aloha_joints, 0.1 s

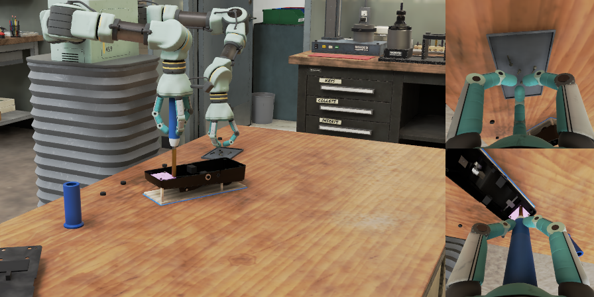R joints 99 49 -107 76 -111 98 -80, 567 -377 193, 0 1 -100, -25 -97 -1, 22, tips 0 -16 145, 17 5 145, -16 16 145. L joints 91 21 -126 105 89 -58 -42, 463 79 27, 10 -10 -99, 84 54 3, 12, tips 0 14 132, 12 -7 132, -12 -7 133. Torso joints 369. Base. Camera 1430 -1774 576, -44 86 -26, 89 46 0
[1.590, 0.372, -2.193, 1.827, 1.559, -1.015, -0.732, 0.09, 0.000, 0.014, 0.132, 0.012, -0.007, 0.132, -0.012, -0.007, 0.133, 1.729, 0.847, -1.862, 1.323, -1.944, 1.703, -1.394, 0.15, 0.000, -0.016, 0.145, 0.017, 0.005, 0.145, -0.016, 0.016, 0.145, 0.369, 0.000, 0.000, 0.000]

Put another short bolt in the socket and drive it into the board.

[1.587, 0.367, -2.192, 1.812, 1.572, -1.014, -0.747, 0.09, 0.000, 0.014, 0.132, 0.012, -0.007, 0.132, -0.012, -0.007, 0.133, 1.679, 0.839, -1.857, 1.298, -1.938, 1.660, -1.390, 0.05, -0.001, 0.006, 0.132, -0.016, -0.007, 0.123, 0.013, -0.008, 0.122, 0.369, 0.000, 0.000, 0.000]
